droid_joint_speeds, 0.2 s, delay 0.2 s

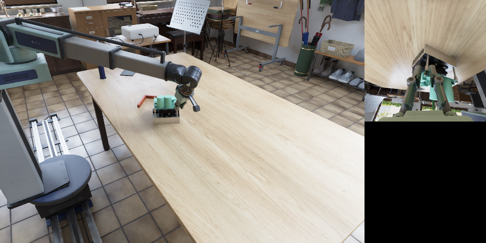R joints 49 83 217 217 22 -104 35, 644 -551 862, 4 50 -86, -99 -11 -11, 19. Torso joints 680. Base. Camera 142 -1405 1428, 43 71 -55, 86 -52 1

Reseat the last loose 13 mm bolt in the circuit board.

[-0.04, 0.01, 0.006, 0.006, -0.14, -0.06, 0.08, 0.80, 0.000, 0.000, 0.000, 0.00]
